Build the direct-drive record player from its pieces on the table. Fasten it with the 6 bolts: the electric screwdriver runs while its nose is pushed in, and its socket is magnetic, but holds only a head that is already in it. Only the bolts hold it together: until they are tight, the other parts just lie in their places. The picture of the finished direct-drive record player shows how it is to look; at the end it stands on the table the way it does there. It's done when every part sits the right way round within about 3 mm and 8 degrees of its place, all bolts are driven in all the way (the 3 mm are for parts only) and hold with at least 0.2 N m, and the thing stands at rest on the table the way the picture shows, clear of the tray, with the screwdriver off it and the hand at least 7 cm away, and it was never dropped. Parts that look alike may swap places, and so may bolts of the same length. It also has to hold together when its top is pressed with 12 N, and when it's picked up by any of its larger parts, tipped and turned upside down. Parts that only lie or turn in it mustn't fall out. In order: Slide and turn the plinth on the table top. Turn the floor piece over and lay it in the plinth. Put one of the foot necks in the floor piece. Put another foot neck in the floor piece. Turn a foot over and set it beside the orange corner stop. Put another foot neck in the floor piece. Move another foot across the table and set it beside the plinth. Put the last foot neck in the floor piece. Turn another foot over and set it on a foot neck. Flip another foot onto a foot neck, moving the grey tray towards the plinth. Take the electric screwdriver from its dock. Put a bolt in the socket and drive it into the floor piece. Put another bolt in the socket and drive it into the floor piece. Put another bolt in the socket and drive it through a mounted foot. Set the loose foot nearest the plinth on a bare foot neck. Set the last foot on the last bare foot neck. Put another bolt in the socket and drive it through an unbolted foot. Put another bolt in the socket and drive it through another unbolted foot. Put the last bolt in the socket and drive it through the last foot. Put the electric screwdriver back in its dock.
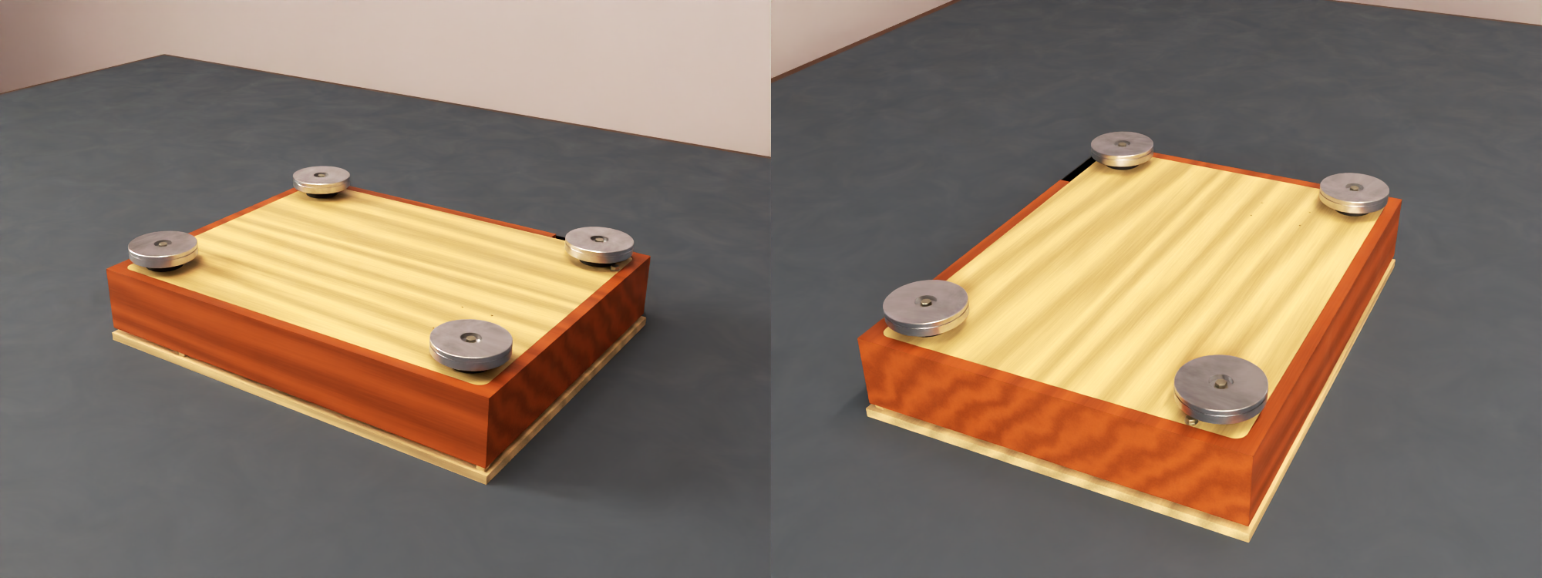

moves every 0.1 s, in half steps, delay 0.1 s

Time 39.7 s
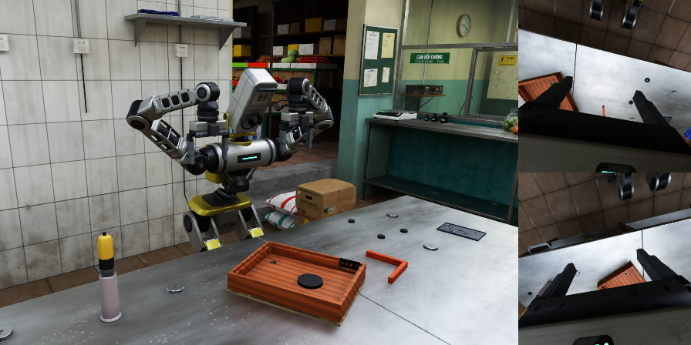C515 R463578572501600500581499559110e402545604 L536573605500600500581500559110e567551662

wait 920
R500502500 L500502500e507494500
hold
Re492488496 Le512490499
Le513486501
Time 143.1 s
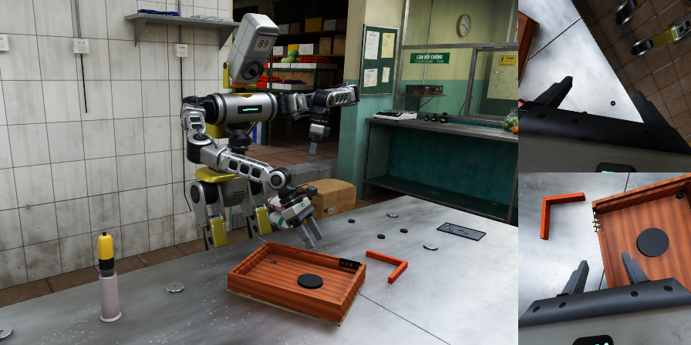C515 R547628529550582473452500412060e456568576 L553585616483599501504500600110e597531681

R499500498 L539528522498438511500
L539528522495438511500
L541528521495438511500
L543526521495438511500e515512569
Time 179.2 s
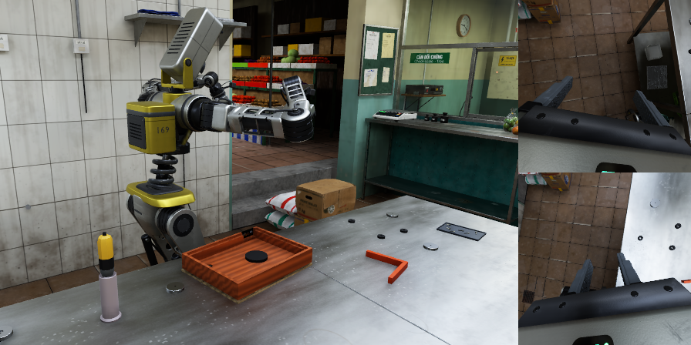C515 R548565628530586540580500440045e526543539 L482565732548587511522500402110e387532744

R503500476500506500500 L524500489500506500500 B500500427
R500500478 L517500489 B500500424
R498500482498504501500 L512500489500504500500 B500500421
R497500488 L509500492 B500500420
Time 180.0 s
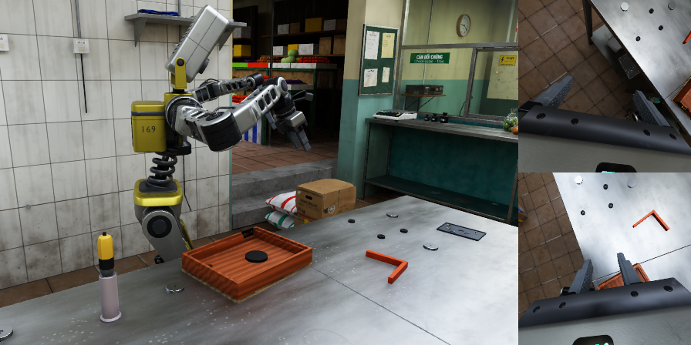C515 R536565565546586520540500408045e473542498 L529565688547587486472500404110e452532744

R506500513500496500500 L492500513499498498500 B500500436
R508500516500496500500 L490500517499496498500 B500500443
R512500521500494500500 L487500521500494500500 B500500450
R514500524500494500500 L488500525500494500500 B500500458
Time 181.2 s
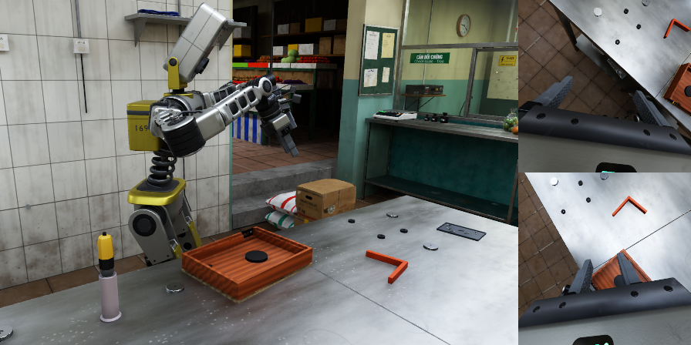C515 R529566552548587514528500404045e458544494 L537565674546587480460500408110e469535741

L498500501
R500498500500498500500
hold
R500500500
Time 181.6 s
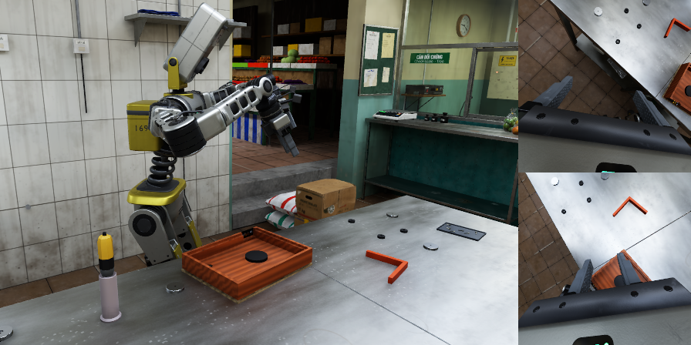C515 R529565552548587515529500404045e458544494 L536565674546587480460500408110e469535741

hold
R500500500
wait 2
R500502500 L500502500
R500512500e500512500 L500512500e500512500
R500526500e500526500 L500526500e500526500
R500538500e500538500 L500538500e500538500
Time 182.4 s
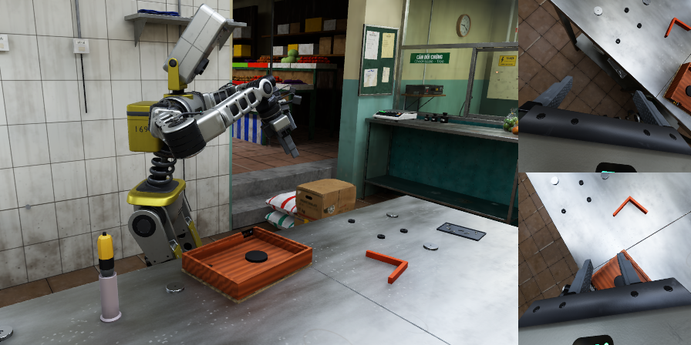C515 R529568552548587515529500404045e458547494 L536568674546587480460500408110e469538741

R500546500e500548500 L500546500e500548500
R500556500e500558500 L500554500e500558500
R500562500e501564502 L500562500e500564500
R500566500e502566499 L500566500e499566498
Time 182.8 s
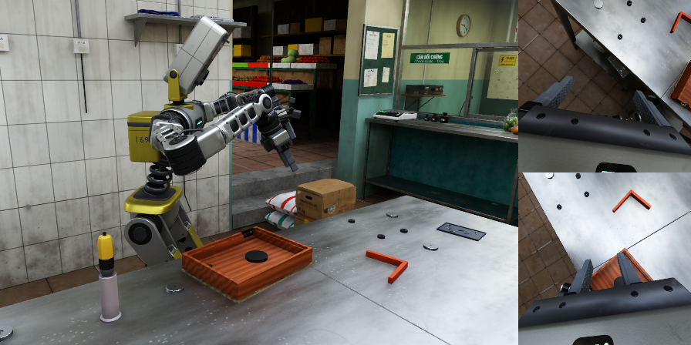C515 R529580552548587515529500404045e458559494 L536580674546587480460500408110e469550741

R500566500e502566499 L500566500e499568498
R500564500e502564499 L500564500e499566498
R500558500e502560499 L500558500e499558498
R500548500e503550498 L500548500e498550497
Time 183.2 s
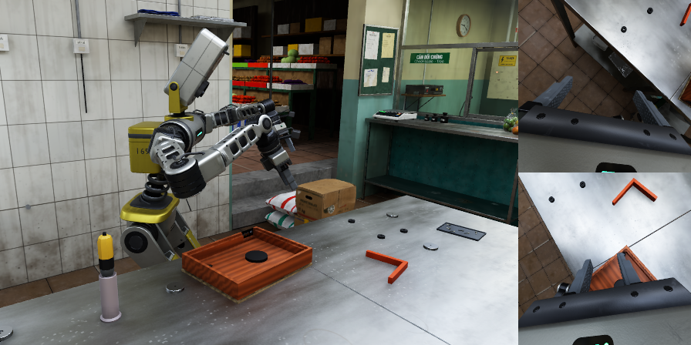C515 R529594552548587515529500404045e458573494 L536594674546587480460500408110e469564742

R500538500e503538498 L500538500e498540497
R500526500e503526498 L500526500
R500514500 L500512500e498514497
Re502504499
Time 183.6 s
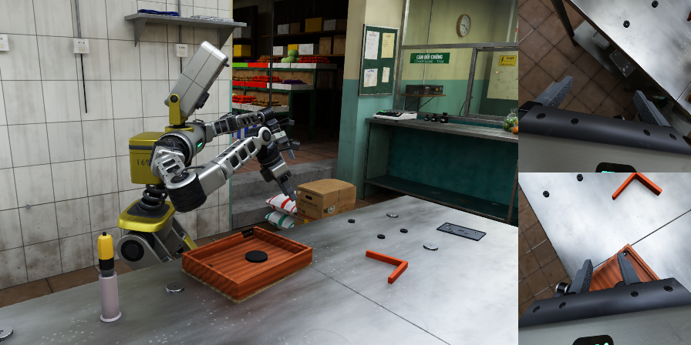C515 R529600552548587515529500404045e458581494 L536600674545587480460500408110e469571741

hold
L500502500
R500502500
hold
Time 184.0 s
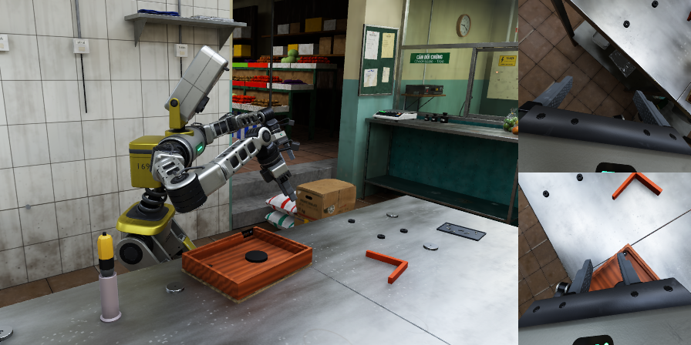C515 R529600552548587515529500404045e458579494 L536600674546587480460500408110e469570741

hold
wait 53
R498488489500502500500
R495470475500506500500
R488470450501514497505
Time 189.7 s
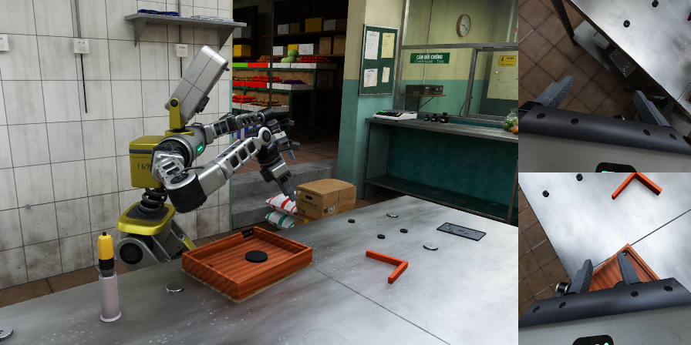C515 R529598550548587514528500404045e457578494 L536600674546587480460500408110e469570741

R482490423501526497500
R478510406501534497500
R477520402501538497500
R479524401499538496500
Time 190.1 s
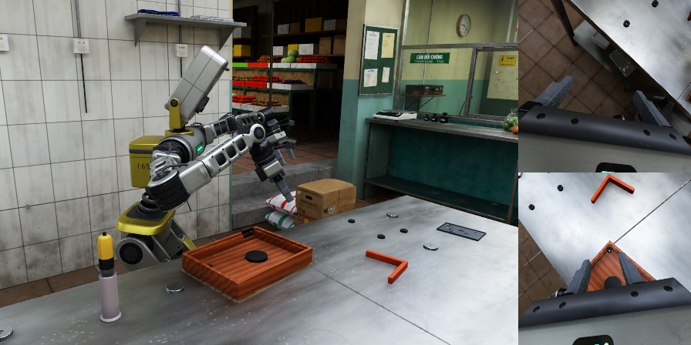C515 R525597533552585504508500400050e441576489 L536600674546587480460500408110e469570741

R480524402499538496500
R479524401499538496500
R478526399499538496500
R476526400498538497505
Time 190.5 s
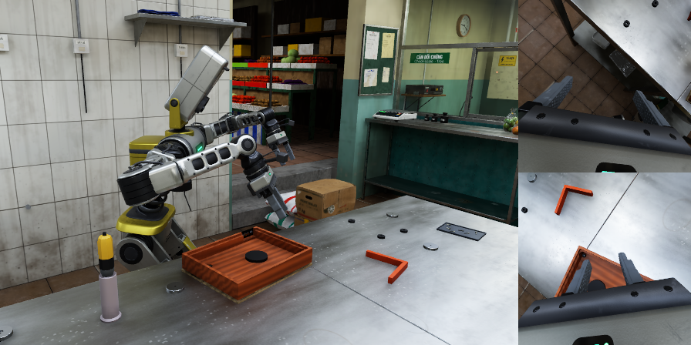C515 R520603512554584489479501402050e425572489 L536600674546587480460500408110e469570741

R476526403498538497500
R476524403498538497500e461490507
R478524404498538497500
R480524405498536497500
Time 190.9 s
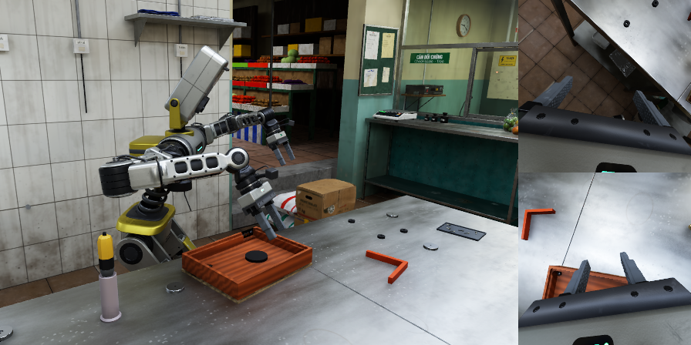C515 R515608490550582473452501412055e416570491 L536601674546587480460500408110e469571741

R478522404498536497500
R474522401495538496500
R473524403495538496500
R473526403496538498505e503506498
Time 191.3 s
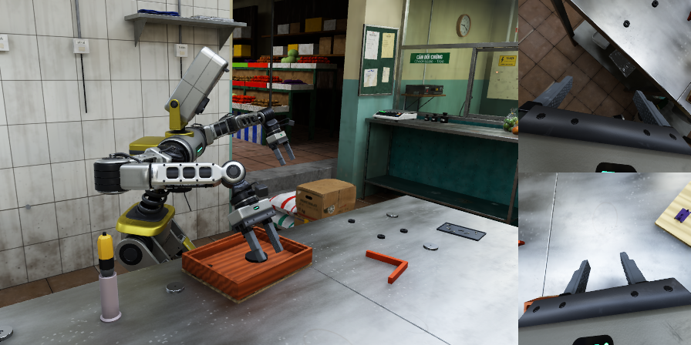C515 R510614469542580458429501429055e414568491 L536600674546587480460500408110e470571741

R474524401496538498500
R474524404496538498500
R471528406496538498500
R471526406496538498500
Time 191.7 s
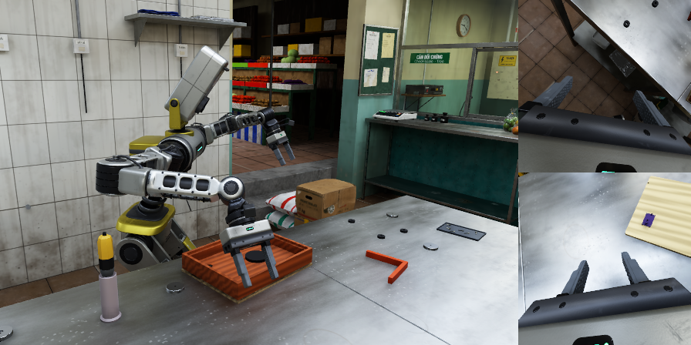C515 R504619447530578446412500453060e417570490 L536600674546587480460500408110e469571741

R470524405494536499500
R470524405494536499500
R472522405494538499500
R473522407496538501504
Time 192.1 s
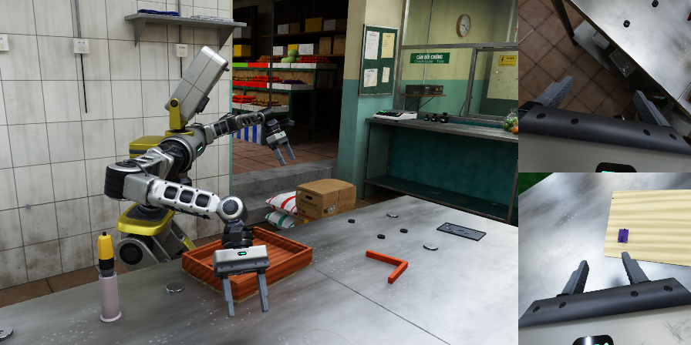C515 R497625426514576437402501479060e425574489 L536600674546587480460500408110e469571741

R473526410497534499500
R479532425497526499500
R486538451497518499497
R494532477497510499500
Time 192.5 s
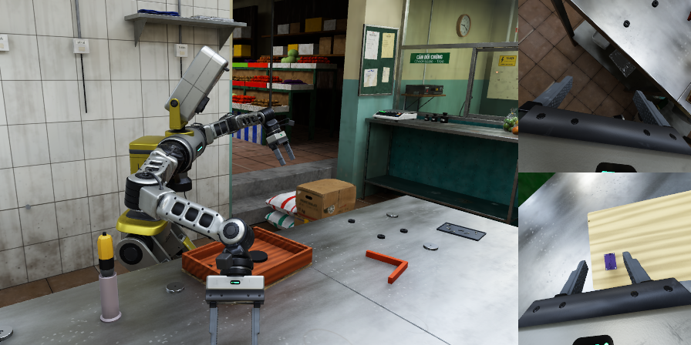C515 R491631408499575434400500502064e437580489 L536600674546587480460500408110e469571741

R497516492
hold
hold
hold
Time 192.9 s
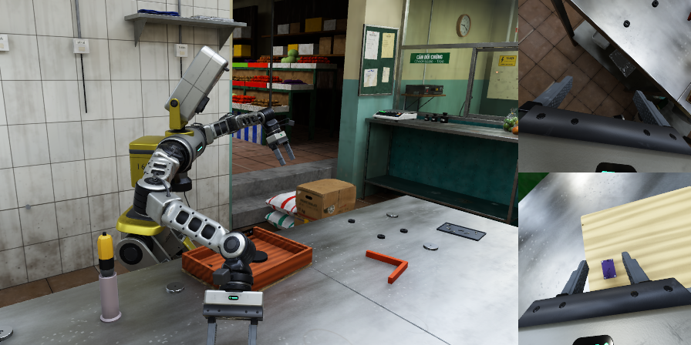C515 R491634406497574433400501505061e438581489 L536600674546587480460500408110e469571741

hold
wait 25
R500500500500500500486
R500512500
R501530502500500500494
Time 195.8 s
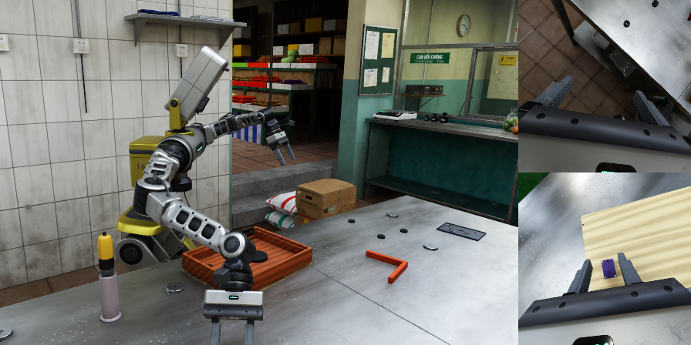C515 R491635406497574433400501505047e438581489 L536600674546587480460500408110e469571741

R501540502
R498538501
R498528501
R498520501
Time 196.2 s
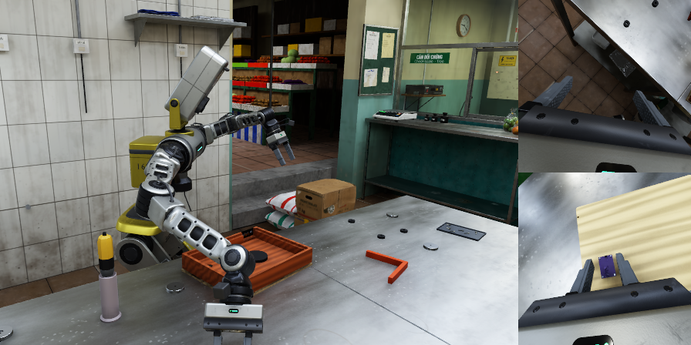C515 R491643407497574433400501505041e440584490 L536600674546587480460500408110e469571741

R500512500
hold
hold
R500502500501500502460
hold
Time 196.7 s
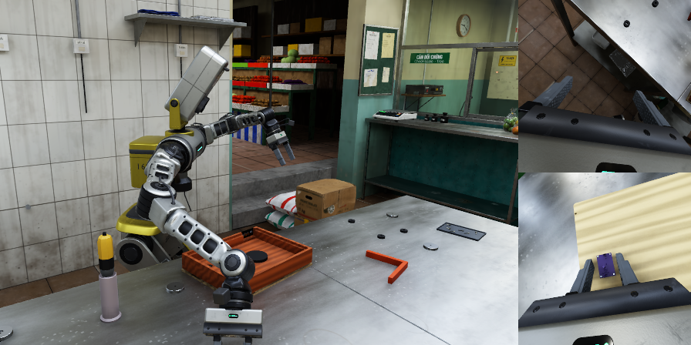C515 R491644407497574433400500505041e440584490 L536600674546587480460500408110e469571741

hold
hold
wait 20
R503494505501500497500
R508478512506500491500
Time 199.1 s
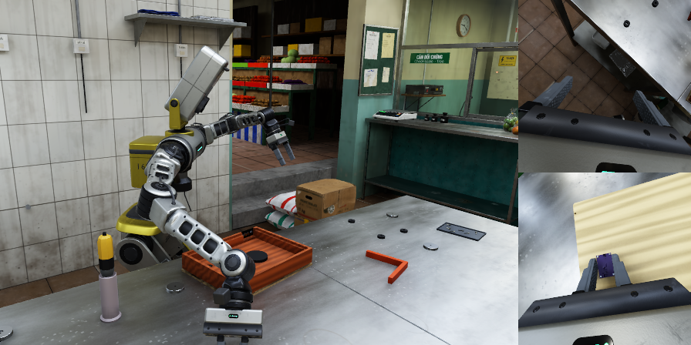C515 R491644407497575434400500505027e440584490 L536600674546587480460500408110e469571741

R511454517510500483500
R515434522514500478500
R513426523517500474500
R511428519518500473500
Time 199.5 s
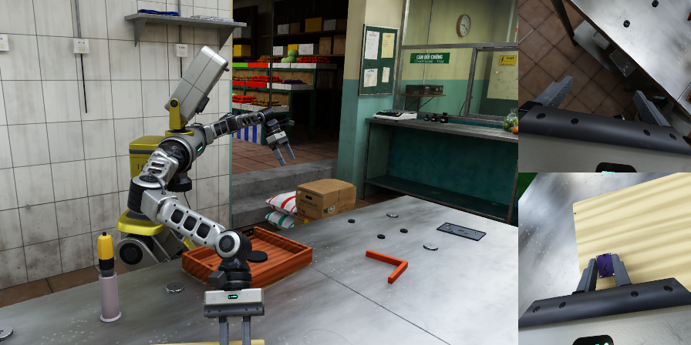C515 R494632412509581442401516506027e433578489 L536600674546587480460500408110e469571741

R508430519518500473500
R505432518518500473500
R501430516517500472500
R497428514517500472500
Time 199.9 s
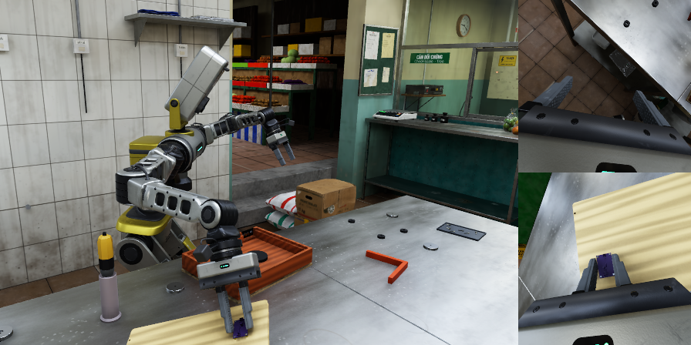C515 R495617415527584453407535509027e426573489 L536600674546587480460500408110e469571741

R496428515518500473500
R495432513518500473500e479498502
R492436513517500474500
R488440511518500473500
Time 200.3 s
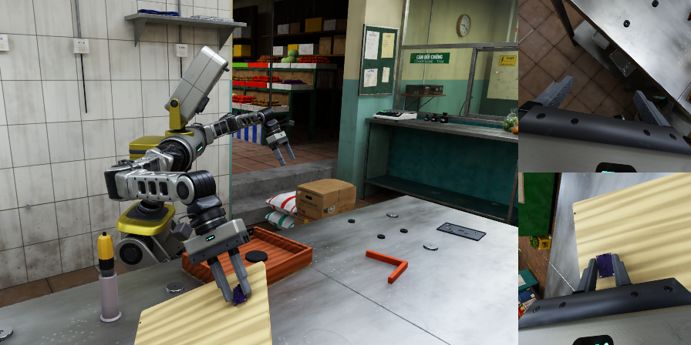C515 R494602418544582464416552515027e421572490 L536600674546587480460500408110e469571741

R484442508518500473500
R486446507517500472500
R483450507517500472500
R479456505518500473500
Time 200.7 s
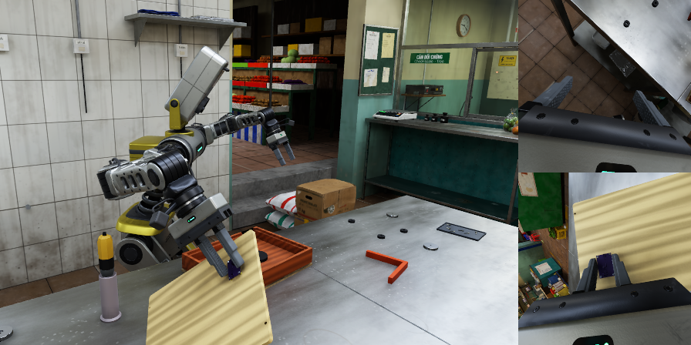C515 R490590420561575475428566523027e417571490 L536600674546587480460500408110e469571741

R478460503518500473500
R477466501518502473500
R474470501518500473500
R473474499518500473500
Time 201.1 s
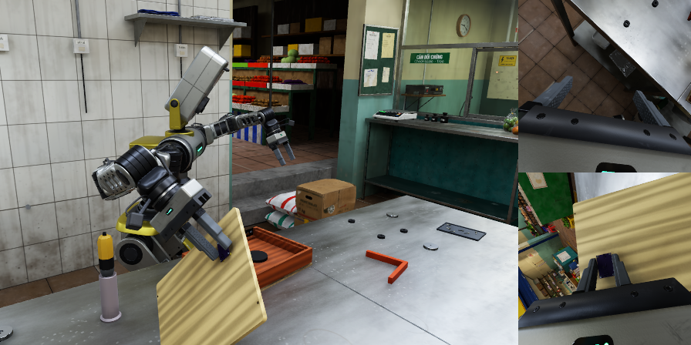C515 R485583420576564485443575533027e414571491 L536600674546587480460500408110e469571741

R476476507518498476500
R483472526514490481500
R495464547510482486500e489510502
R506460563508476490500
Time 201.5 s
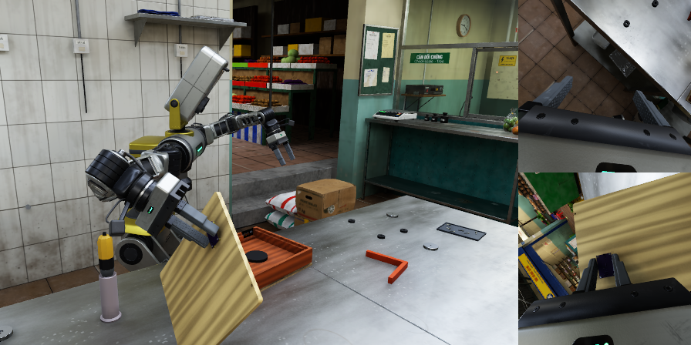C515 R481576425585552497452579538027e412573491 L536600674546587480460500408110e469571741

R514458570508472490500
R518456573508470490500
R520456573509470492500
R522454572510470493500
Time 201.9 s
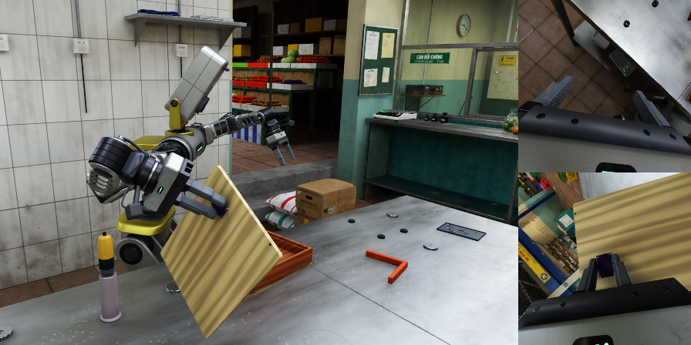C515 R485567441587546519450581532027e412573491 L536600674546587480460500408110e469570741

R523452569510470493500
R524452564509470492500
R526460564510470493500
R532476572505474497500
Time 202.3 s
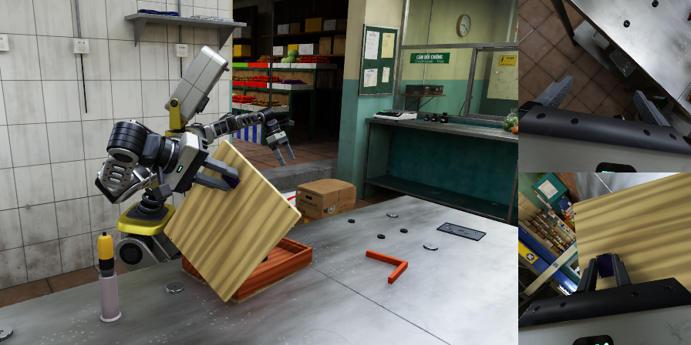C515 R490558455582540541447581526027e419572490 L536600674546587480460500408110e469570741

R538488581502476499500
R538494585500478500500
R539498587500478500500
R539500587500478500500
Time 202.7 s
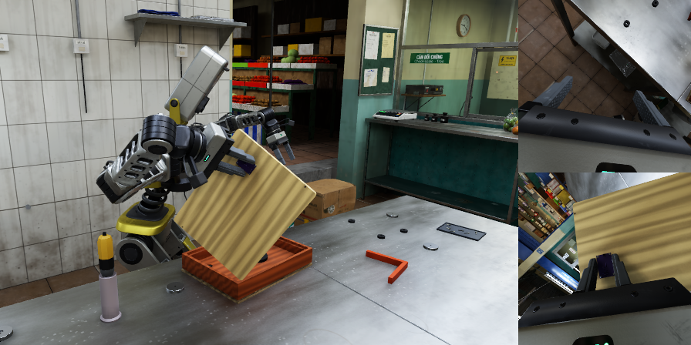C515 R499556474573539555444581517027e418573490 L536600674546587480460500408110e469570741

R539500587502478499500
R539500587502476499500
R539500587500476500500
R540498589500478500500
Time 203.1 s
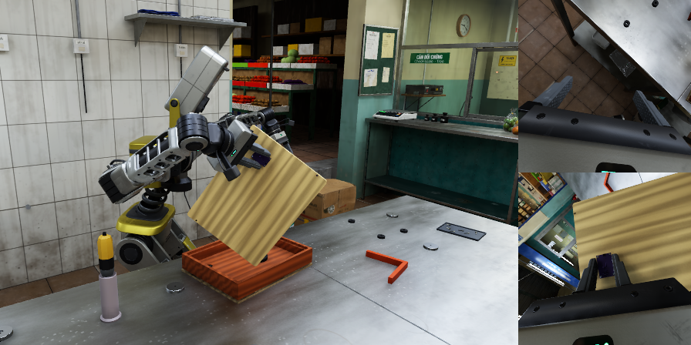C515 R508557493563539567442581507027e421573489 L536600674546587480460500408110e469570741

R540496589500478500500
R540496589501478502500
R540498589501478502500
R539498590500476500500
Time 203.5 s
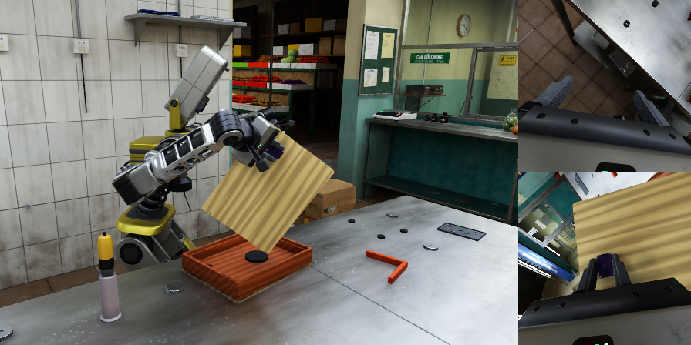C515 R517556512550539577441581497027e431573489 L536600674546587480460500408110e469570741

R539498590502476499500e555498504
R539498590502478499500
R538500588500478500500
R539500590500478500500e569498513
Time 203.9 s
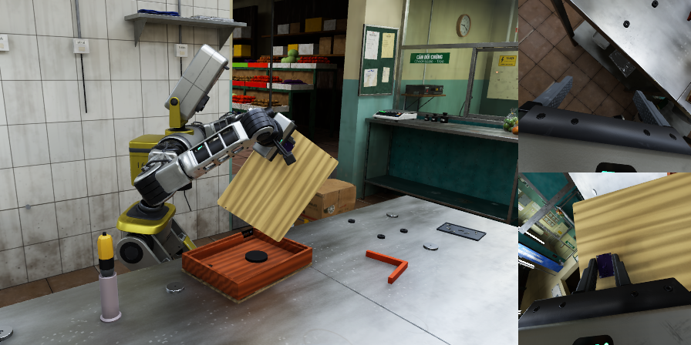C515 R525556532536539585443581487027e445574490 L536600674546587480460500408110e469570742

R539498590500478500500 Le502504499
R538500588500478500500e574494525
R538500588501478502500 Le502506499
R535496587502478499500e571488534
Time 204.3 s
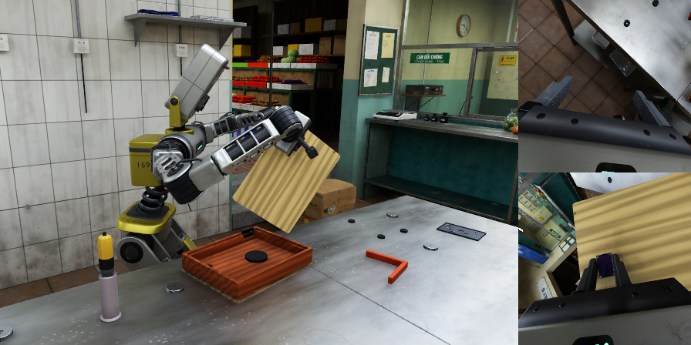C515 R534556552521539590446581477027e462573495 L536600674546587480460500408110e469570742

R537500586500478500500
R534494586502478499500
R535498587501478502500
R535498587501478502500
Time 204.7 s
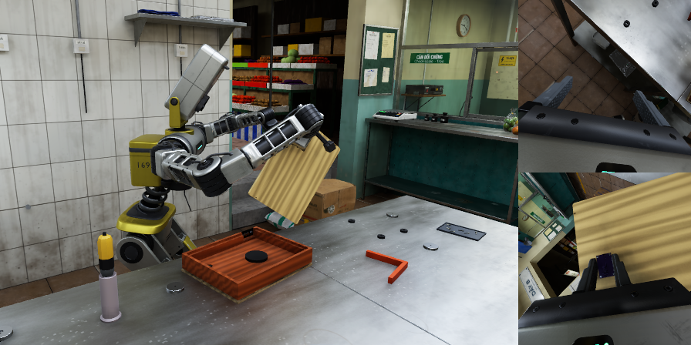C515 R542556571505539592451581468027e478571506 L536600674546587480460500408110e469570742

R534500586500478500500
R533500584500478500500
R530496576500482500500
R523498559500488500500
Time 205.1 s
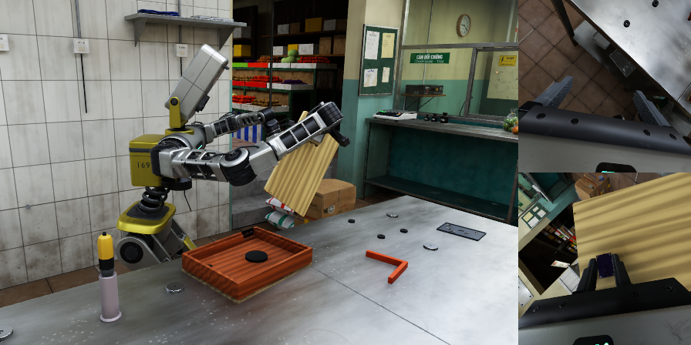C515 R549556589490540591457581460027e492567522 L536600674546587480460500408110e469570742

R515498536503492501500
R506498516503496501500
hold
hold
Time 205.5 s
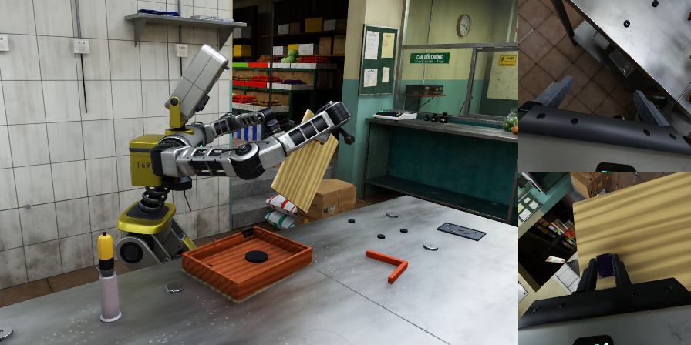C515 R551556594486539591458581459027e496566528 L536600674546587480460500408110e469570742

hold
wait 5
R502500499 Le498492501
L500502500e497484502
Le495480503
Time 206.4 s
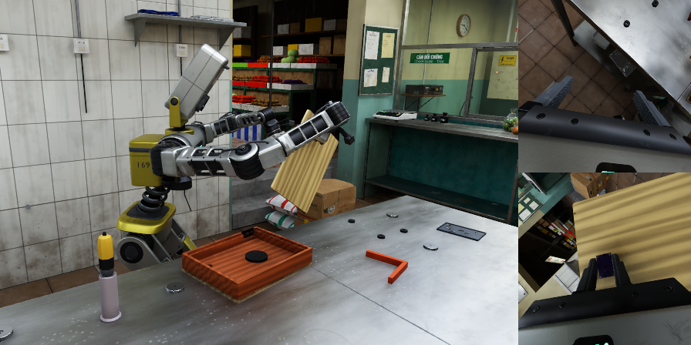C515 R551556594486539591458581459027e495565527 L536600674546587480460500408110e469568742

Le495480503
Le495476503
Le495472503
Le495470503
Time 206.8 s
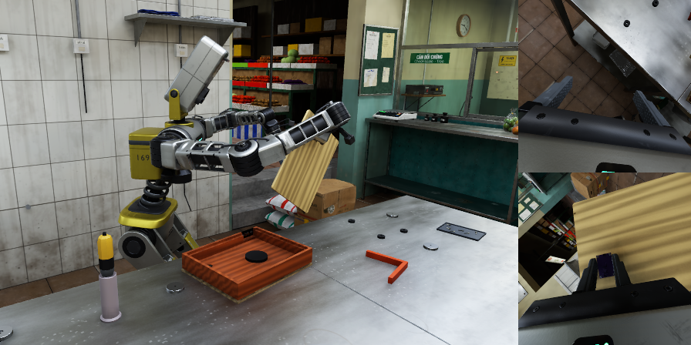C515 R551556594486539591458581459027e495562525 L536600674546587480460500408110e468563742

Le497470502
Re494482492 Le497470502
Re496482493 Le498468501
Re496480493 Le498468501
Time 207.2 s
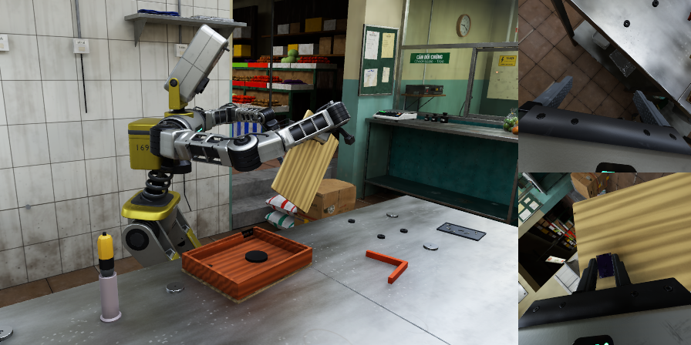C515 R551556594487539591458581459027e493558523 L536601674546587480460500408110e467556743

Le498470501
Re495482496 Le500472500
L500498500e500474500
hold
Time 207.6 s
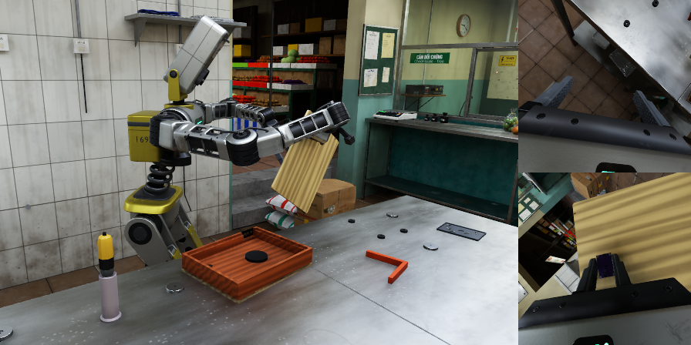C515 R551556594486539591458581459027e493554522 L536601674546587480460500408110e467550743

R497498499e497488499 Le500484500
R498496501 L500498500
hold
Le500494500
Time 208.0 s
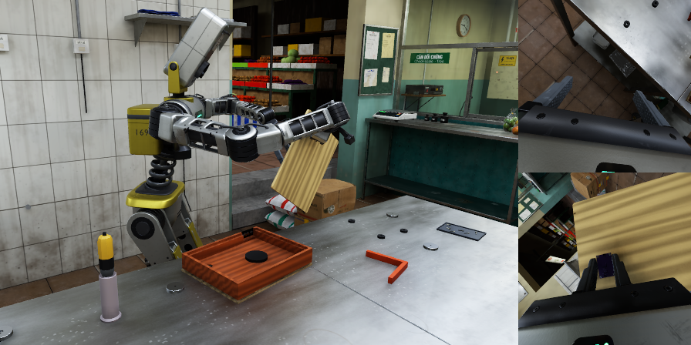C515 R551556594486539591459581459027e492553522 L536600674546587480460500408110e468548742

hold
hold
hold
hold
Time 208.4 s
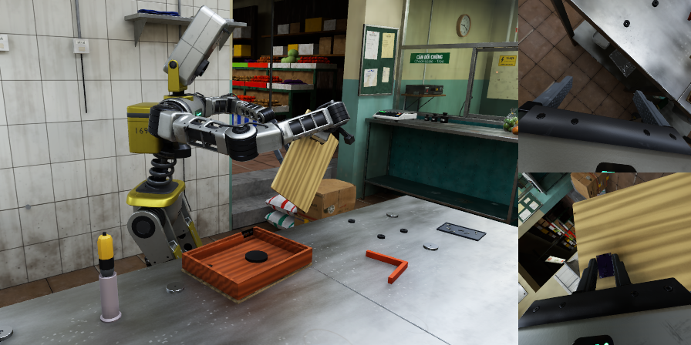C515 R551556594486539591458581459027e492552522 L536601674545587480460500408110e468547742

hold
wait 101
R500500500 L499498498502502499495
R500514500 L498492482506522491500
R500532500 L499482462512544482495
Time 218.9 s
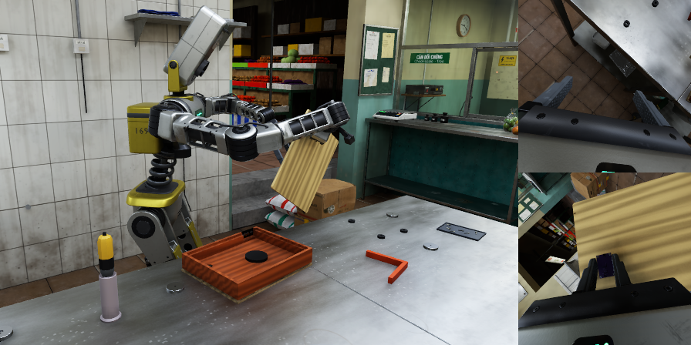C515 R551557594486539591458581459027e492553522 L536600674546586480457501410105e468547742

R499546498 L496478452513556477500
R498552497 L495476450515558476496
R498554497 L495474450515556473500
R498552497 L497474449516556470495
